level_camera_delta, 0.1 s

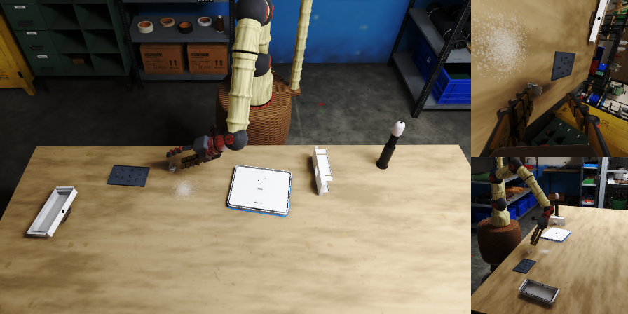R -217 1044 916, -79 58 19, -61 -78 -13, 64. Base. Camera 1893, 0 75 66, 100 0 0

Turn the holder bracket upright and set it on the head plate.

R496498502473521497504 B500500500
